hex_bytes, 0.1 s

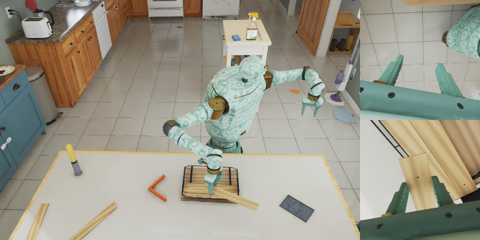R 123 1194 984, -2 100 -7, 51 7 85, 44. L 785 1123 1506, 0 100 0, -94 0 33, 62. Base. Camera 1305, -2 60 80, 100 4 0

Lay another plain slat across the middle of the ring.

8FA8707F081C7F2747A448008008008008008006F3800800800
